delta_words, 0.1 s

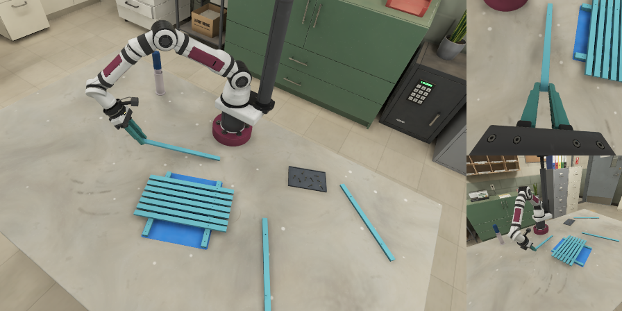R -272 824 771, 47 88 -3, -5 -1 -100, 18. Camera 902, 7 75 65, 100 -9 0

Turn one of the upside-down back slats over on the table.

R left 9 down 42 away 1 tipleft 3 close 1
